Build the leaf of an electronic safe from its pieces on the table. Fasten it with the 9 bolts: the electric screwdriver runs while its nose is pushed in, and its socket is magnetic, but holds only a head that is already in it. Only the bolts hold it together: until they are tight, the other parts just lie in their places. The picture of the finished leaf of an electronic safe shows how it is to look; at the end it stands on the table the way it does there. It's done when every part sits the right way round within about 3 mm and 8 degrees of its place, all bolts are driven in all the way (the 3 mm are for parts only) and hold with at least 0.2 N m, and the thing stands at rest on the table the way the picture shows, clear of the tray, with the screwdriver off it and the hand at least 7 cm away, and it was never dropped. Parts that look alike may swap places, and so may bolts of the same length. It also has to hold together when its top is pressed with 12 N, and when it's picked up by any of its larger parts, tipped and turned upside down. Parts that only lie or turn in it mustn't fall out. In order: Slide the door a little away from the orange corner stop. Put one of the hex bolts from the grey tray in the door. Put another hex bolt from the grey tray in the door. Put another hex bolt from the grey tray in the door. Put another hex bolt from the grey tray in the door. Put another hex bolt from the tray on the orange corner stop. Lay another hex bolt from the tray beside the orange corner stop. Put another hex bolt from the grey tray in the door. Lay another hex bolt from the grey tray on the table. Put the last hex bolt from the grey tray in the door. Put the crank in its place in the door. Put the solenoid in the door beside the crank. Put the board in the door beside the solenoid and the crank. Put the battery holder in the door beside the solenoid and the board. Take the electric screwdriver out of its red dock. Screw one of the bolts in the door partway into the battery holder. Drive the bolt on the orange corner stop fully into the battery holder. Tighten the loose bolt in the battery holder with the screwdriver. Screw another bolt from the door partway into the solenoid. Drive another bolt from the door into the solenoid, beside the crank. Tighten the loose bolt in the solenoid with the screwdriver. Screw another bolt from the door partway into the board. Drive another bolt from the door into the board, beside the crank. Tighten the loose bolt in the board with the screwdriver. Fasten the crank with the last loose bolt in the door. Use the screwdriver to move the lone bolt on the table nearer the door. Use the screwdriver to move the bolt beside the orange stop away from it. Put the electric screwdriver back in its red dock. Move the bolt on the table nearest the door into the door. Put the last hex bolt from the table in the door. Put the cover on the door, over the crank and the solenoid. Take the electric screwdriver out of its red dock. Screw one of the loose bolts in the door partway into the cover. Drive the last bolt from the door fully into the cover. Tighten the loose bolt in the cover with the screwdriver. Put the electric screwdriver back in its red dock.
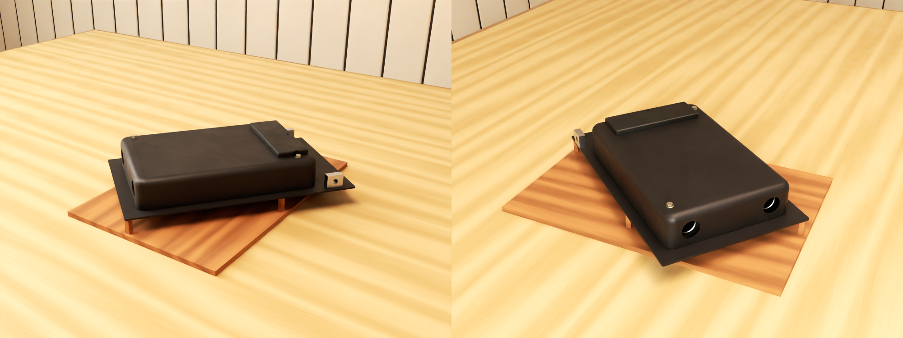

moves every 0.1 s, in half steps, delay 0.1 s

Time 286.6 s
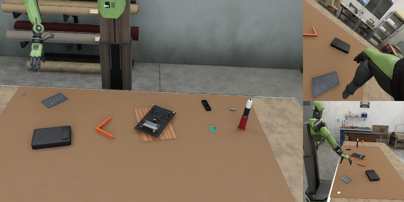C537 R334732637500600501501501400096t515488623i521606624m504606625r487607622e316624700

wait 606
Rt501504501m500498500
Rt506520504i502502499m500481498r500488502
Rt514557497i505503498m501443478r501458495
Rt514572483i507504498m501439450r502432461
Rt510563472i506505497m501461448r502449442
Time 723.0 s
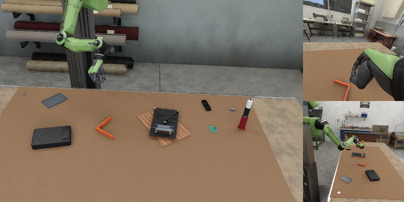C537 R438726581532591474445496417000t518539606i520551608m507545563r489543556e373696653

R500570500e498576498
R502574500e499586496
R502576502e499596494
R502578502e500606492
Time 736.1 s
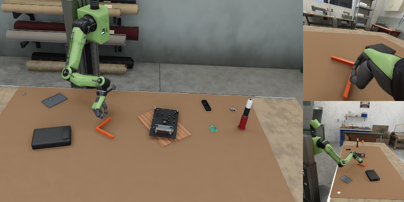C537 R438788581532591474445496416000t518539606i520551608m507545563r489543556e373757653

R500524500t501508495i501495497
R502522502502498498500t500504499i500494496
R500520502i500494496
R500516500t501505498i501494496
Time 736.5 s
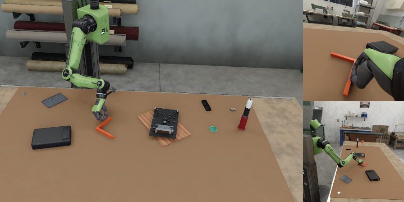C537 R438793581533591476446498416000t518541605i519550608m507545563r489543556e373758654

R500514500500500498500t501505498
R502512500
R500510500
hold
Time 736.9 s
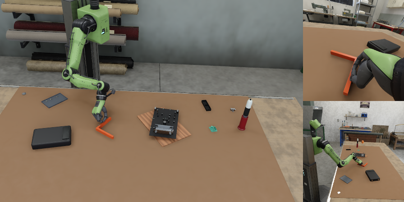C537 R438796581534591477446499416000t518541605i520550608m507545563r489543556e373759655

R500502502500500500500
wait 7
R500500500
R500502500
hold
R500504500
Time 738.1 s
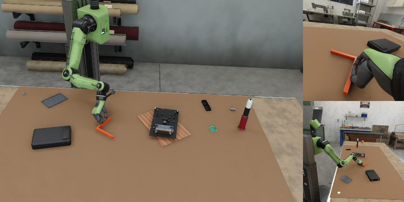C537 R438796581535591477446499416000t518541605i520550608m507545563r489543556e372759655

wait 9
R498502500
R498500500
R500500498
R505500497
R507500497
R507500497
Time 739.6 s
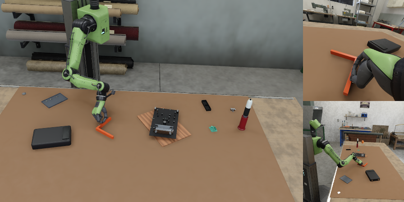C537 R438796580534591477446499416000t518541605i520550607m507545563r489543556e373759655

R505500497500500500500
R503500496
R503500496
hold
